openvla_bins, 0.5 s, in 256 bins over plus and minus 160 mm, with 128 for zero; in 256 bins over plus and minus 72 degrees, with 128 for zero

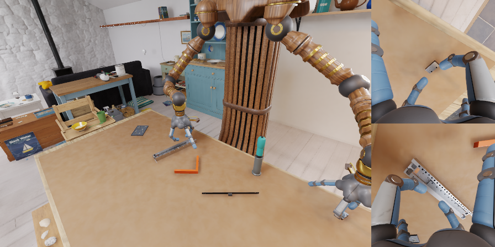R -21 100 1201, 7 87 49, -84 32 -45, 48, tips 0 -34 163, 144 0 159, 0 34 163, -140 0 163. L 641 354 725, 7 87 49, 90 -26 34, 48, tips 0 34 163, 145 0 158, 0 -34 163, -146 0 157. Base. Camera 737, -7 -87 -49

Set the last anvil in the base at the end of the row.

128 128 128 128 128 128 63 128 128 128 128 128 128 128 128 128 128 128 128 128 143 136 128 129 128 63 128 128 128 128 128 128 128 128 128 128 128 128 128 128 128
